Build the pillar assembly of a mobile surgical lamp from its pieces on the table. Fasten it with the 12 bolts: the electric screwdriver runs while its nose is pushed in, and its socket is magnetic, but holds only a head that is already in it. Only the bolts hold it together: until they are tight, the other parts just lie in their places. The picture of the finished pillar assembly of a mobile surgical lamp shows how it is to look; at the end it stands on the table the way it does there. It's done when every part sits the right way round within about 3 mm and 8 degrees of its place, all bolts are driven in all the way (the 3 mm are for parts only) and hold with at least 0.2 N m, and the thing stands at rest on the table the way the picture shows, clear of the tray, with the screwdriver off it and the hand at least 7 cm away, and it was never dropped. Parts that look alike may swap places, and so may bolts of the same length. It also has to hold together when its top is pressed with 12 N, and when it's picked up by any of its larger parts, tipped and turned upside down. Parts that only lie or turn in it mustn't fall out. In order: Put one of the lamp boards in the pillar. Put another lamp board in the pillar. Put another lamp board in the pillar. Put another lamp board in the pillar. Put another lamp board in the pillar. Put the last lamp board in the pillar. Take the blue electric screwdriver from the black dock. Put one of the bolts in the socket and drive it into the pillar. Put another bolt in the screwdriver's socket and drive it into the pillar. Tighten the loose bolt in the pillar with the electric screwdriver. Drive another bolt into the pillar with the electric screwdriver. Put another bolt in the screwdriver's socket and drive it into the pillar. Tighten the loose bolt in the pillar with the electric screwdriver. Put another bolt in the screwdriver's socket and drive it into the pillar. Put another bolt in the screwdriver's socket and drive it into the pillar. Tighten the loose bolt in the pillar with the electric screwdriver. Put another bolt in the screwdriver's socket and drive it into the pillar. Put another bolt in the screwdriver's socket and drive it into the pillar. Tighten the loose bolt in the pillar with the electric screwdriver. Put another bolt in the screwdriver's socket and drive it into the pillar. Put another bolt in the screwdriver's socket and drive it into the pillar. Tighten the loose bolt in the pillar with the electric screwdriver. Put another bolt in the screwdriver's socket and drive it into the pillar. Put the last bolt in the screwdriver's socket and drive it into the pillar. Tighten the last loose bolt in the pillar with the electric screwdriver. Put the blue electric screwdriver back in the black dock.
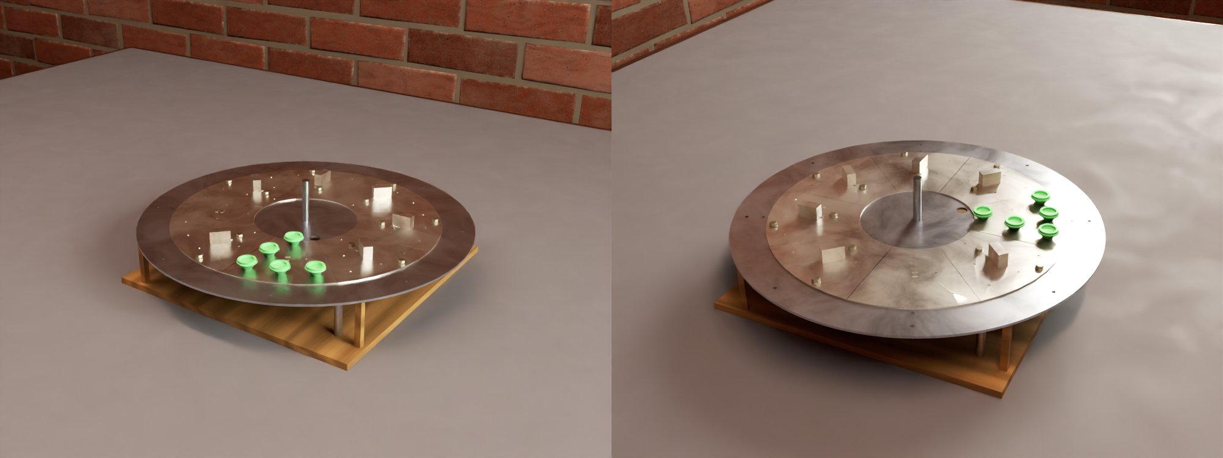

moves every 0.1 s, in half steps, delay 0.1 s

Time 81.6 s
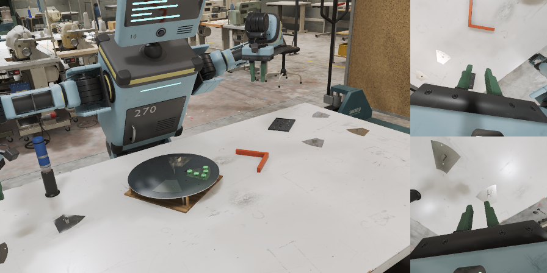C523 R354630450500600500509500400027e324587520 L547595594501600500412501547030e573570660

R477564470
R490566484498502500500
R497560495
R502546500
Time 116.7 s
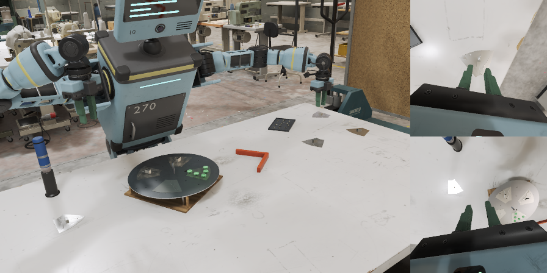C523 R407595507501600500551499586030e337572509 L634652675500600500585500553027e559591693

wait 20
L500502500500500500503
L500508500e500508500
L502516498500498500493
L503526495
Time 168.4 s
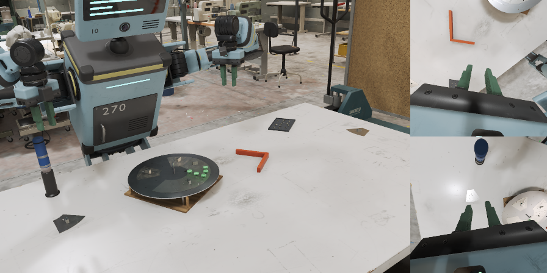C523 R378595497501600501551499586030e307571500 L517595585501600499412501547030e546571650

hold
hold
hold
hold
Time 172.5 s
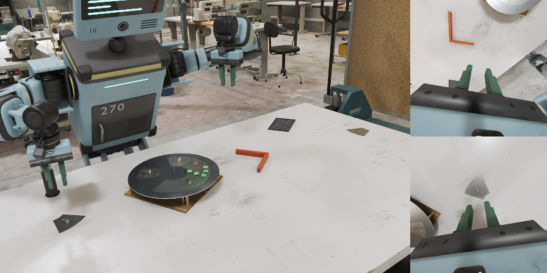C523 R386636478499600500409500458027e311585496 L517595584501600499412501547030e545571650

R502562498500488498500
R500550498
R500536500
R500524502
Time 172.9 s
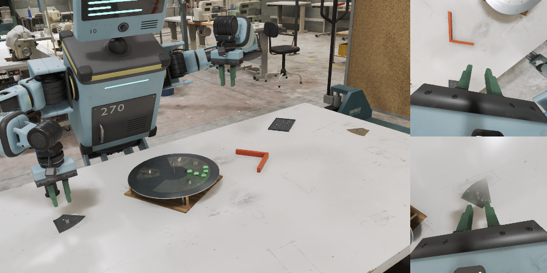C523 R386649477500600500416500446027e311589496 L517595584501600499412501547030e545571649

R500512502
hold
hold
hold
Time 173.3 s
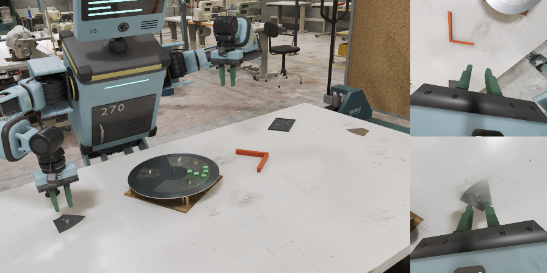C523 R386652477500600500416500446027e311590496 L517595584501600499412501547030e545571649

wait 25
R502504498500500500503
R501512496
R501524496500500500492
R503532495
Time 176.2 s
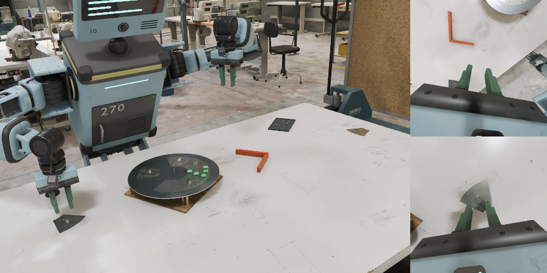C523 R386654477500600500416500446030e312590495 L517595584501600499412501547030e545571649

R502532498498498500500
R500530500
R500526500
R500518500
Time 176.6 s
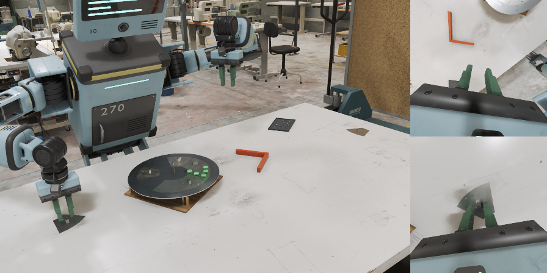C523 R387661476500600499416500446022e313593495 L517595584501600499412501547030e545571649

R500510500
hold
hold
R500500500500500500478
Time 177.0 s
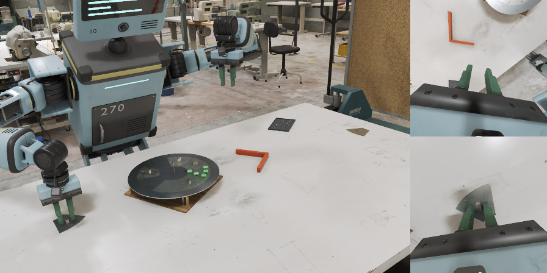C523 R387663476500600499416500446022e313594495 L517595584501600499412501547030e545571649

hold
hold
hold
hold
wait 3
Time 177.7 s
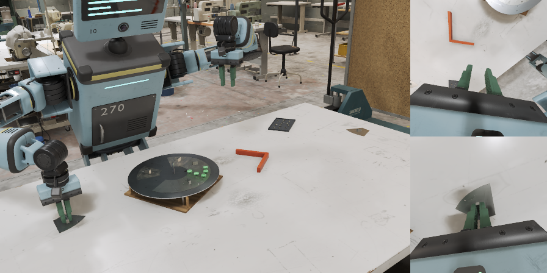C523 R387663476500600499416500446007e313594495 L517595584501600499412501547030e545571649

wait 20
R500496500
R500488500
R500474500e500484498
R500454500
R505438503502504500500
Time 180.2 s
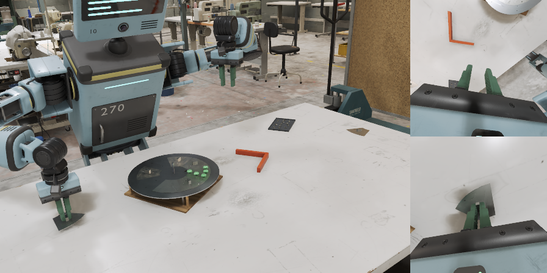C523 R387660476500600499416500446007e313592495 L517595584501600499412501547030e545572649

R514430509502514500500
R530434516500528502500
R550448522500544502500
R566462529500554500500
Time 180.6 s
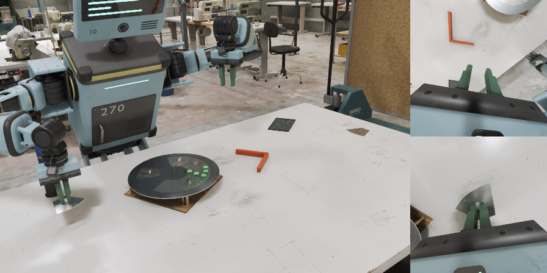C523 R390646478500600500411500455007e314588494 L517595584501600499412501547030e545572649

R569478534500560500500
R569486536500564500500e568496473
R571488536500566500500
R573490535500564500500
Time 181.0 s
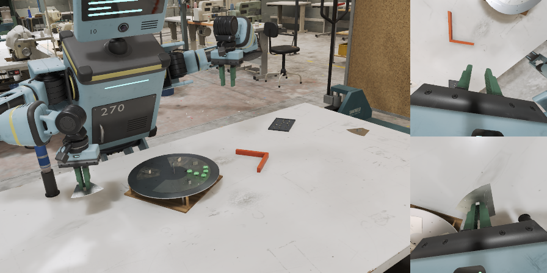C523 R404640485499600500400499498007e328588487 L517595584501600499412501547030e545571649

R574494537500564500500
R572492537500564498500
R574490537500566498500e575496488
R573488535500564500500
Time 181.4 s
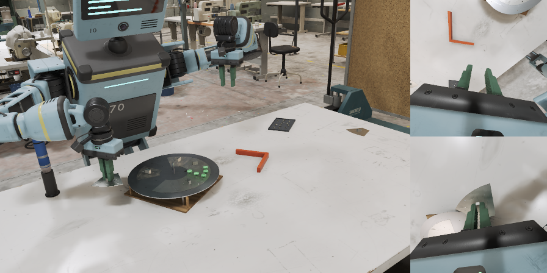C523 R420638493499600500411499545007e344588483 L517595584501600500412501547030e545571650

R573488535500564500500
R571488534500564498500
R568492532500564498500
R560500530500556500500
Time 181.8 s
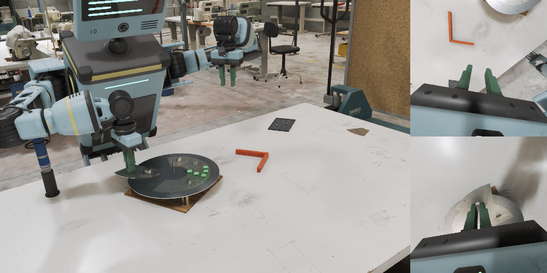C523 R436635501500600501442499582007e362587482 L517595584501600499412501547030e545572649

R544514523500542500500
R528524514500526498500
R514528507500514498500
R505528503500506500500
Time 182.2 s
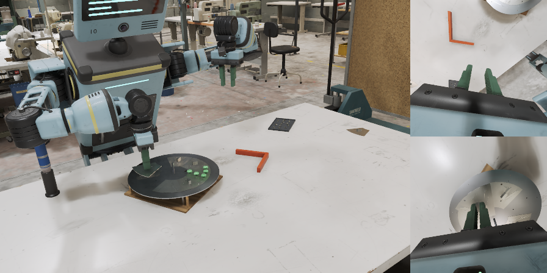C523 R447638506500600501471499596007e373589483 L517595584501600499412501547030e545572649

R500522502
R500514500
R500506500
hold
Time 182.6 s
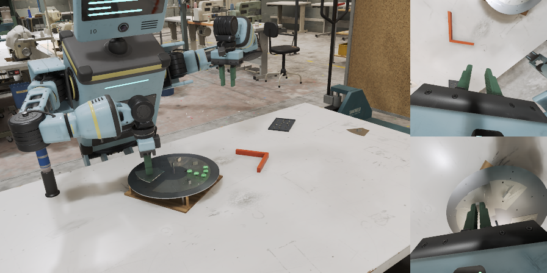C523 R447642507500600501474499597007e373592484 L517595584501600499412501547030e545572649

hold
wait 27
R500506500
R498514498
R496520499500502500500
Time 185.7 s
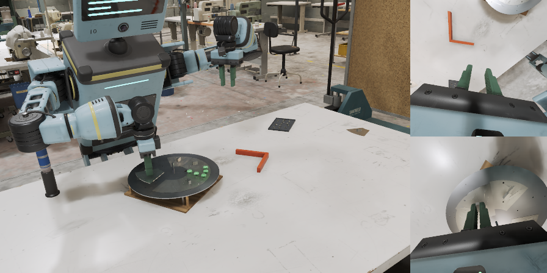C523 R447644507500600501474499597007e373592484 L517595584501600499412501547030e545572649

R496522499
R498520500e496502499
R500514500
R500510500
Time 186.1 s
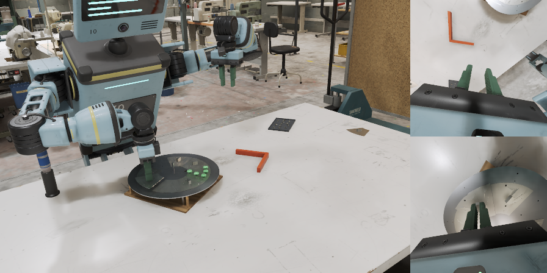C523 R446648506500600501475499597007e373594484 L517595584501600499412501547030e545572649

R500510500
R500510500
R502508502
hold
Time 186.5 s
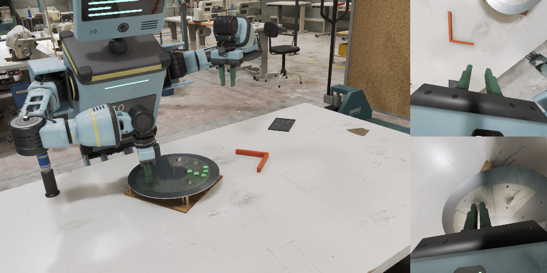C523 R446650506500600501475499597007e373595484 L517595584501600499412501547030e545572649

R504502501
R505502503
R505500503
hold
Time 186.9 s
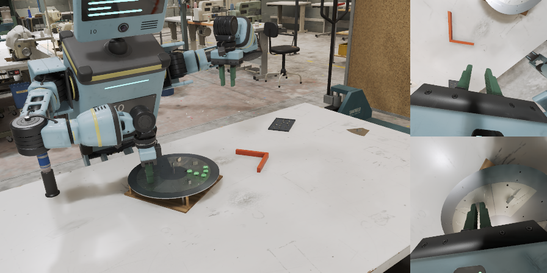C523 R447650507500600500475500597007e373595484 L517595584501600499412501547030e545572649

hold
hold
hold
hold
hold
hold
hold
hold
hold
hold
hold
hold
hold
hold
hold
hold
hold
hold
hold
hold
hold
hold
hold
hold
R500502502
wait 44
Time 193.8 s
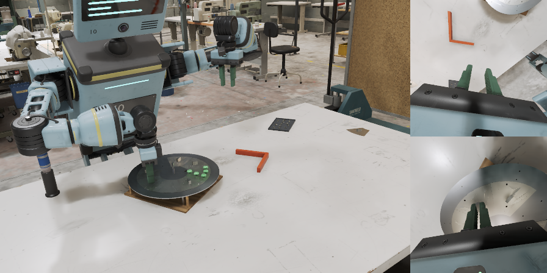C523 R448650507500600500475500597007e374595484 L517595584501600499412501547030e545572649

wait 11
R500504500500500500515
R500504500500500500513
R500502500
hold
hold
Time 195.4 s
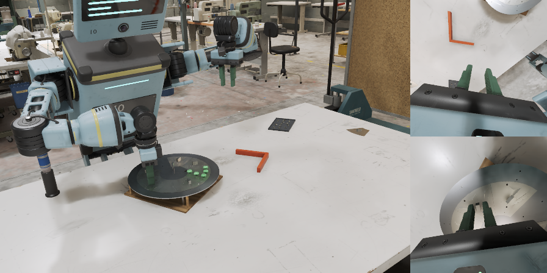C523 R448651507500600500475500597020e374595484 L517595584501600499412501547030e545572649

R500492500
R500482500
R500464500
R500446500
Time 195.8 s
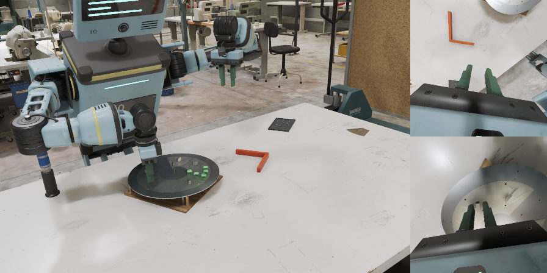C523 R447648507500600500475500597020e374594484 L517595584501600499412501547030e545572649

R489434498
R475432497
R453436492
R432444488
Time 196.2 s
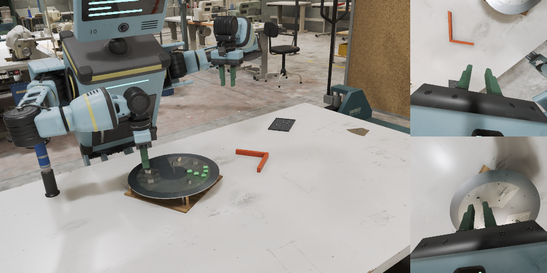C523 R444634507500600500475500597020e372588483 L517595584500600499412501547030e545572649

R417448487
R412450489
R412452489
R412452489e411474507
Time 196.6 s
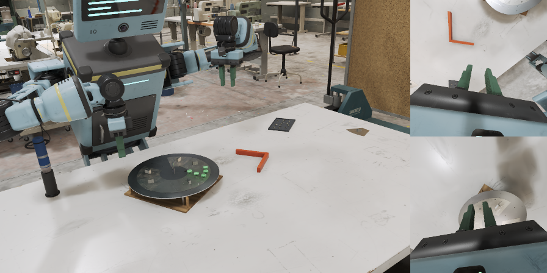C523 R426623504500600500475500597020e356583482 L517595584500600499412501547030e545572649

R413454488 Le500498500
R415452488500500500505
R415452486
R413458486
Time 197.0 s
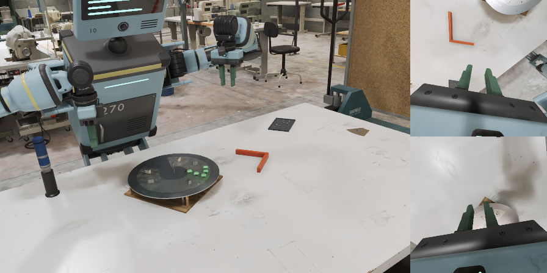C523 R407612502501600500475501597025e336577485 L517595584501600499412501547030e545571649

R415454486
R420454489500500502503
R428458489
R436464489
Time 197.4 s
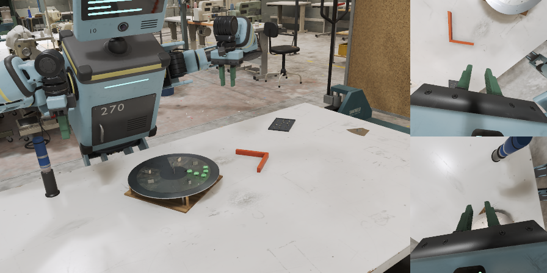C523 R389602499501600500475500597028e318575492 L517595584500600499412501547030e545572649

R447472491
R457478493
R471484496
R483490498500500502505
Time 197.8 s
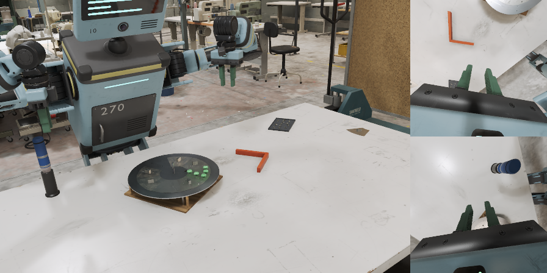C523 R378596497501600500475500597028e309574497 L517595584500600499412501547030e545571649

R491496498
R498498498
R500500500500500500497
hold
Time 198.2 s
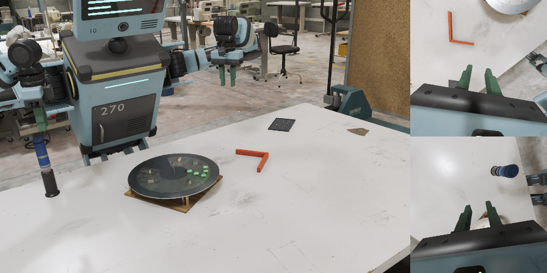C523 R377595497500600500475500597033e307574499 L517595584501600499412501547030e545571649

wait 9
B500501500
B501504500
B501508500
B502513500
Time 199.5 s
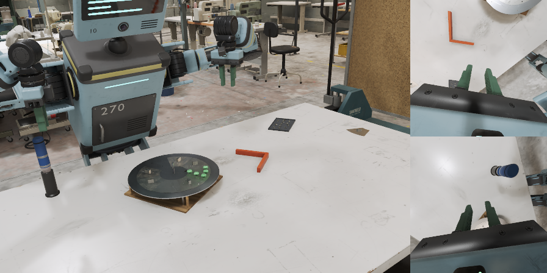C523 R377596497500600500475500597030e308574499 L517595585501600499412501547030e545571650

B502518500
B503522500
B504526500
B505529500
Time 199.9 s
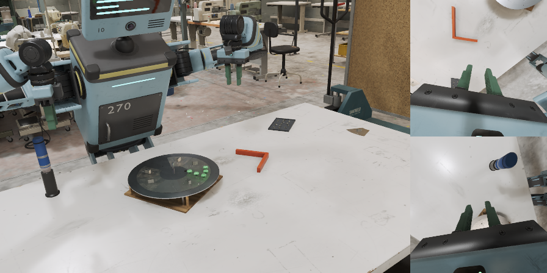C523 R384596500500600500475500597030e315574502 L524595588501600499412501547030e552571653

B505532500
B505534500
B505536500
B505536501
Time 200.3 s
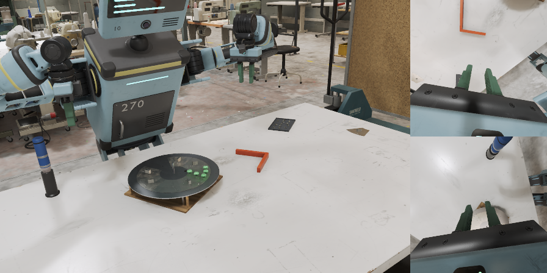C523 R397596506500600500475500597030e327574507 L537595593501600499412501547030e565571658

B505537501
B505536500
B505535500
B505534500
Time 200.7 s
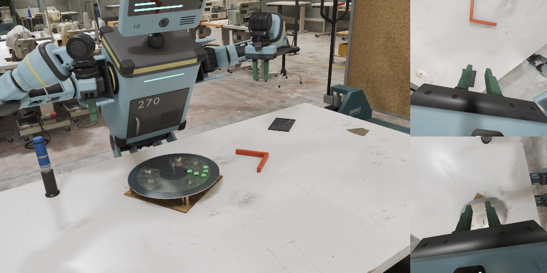C523 R412596512500600500474500597030e342574514 L552595600501600499412501547030e580571665

B505532500
B504529500
B503525500
B503521500
